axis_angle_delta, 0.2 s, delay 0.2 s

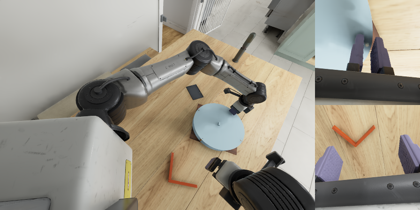R 362 38 274, 13 11 -98, 64 -77 0, 94. L 630 345 65, 0 0 -100, 88 48 0, 16. Base. Camera 165 66 682, 4 49 -87, 100 -8 0

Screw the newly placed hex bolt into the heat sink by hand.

right position: 0.0 0.0 0.0
left position: 0.0 0.1 0.0; rotation: 0.00 0.00 1.00 5.2
base: 0.0 0.0 0.0
